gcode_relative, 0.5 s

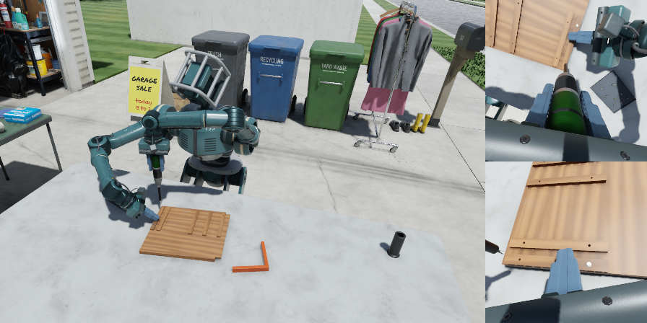R 461 -56 39, -30 65 -70, 91 42 0, 0. L 392 -68 239, 0 0 -100, 26 -97 0, 35. Base. Camera 1360 533 930, -83 -21 -51, -27 96 4

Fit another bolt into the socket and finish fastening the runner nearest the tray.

T1 G91 G1 X0.9 Y-1.0 Z-5.9 A-0.2 B0.0 C0.3 S0.0
T2 G91 G1 X-0.5 Y-0.4 Z-0.9 A0.2 B0.0 C0.1 S0.0
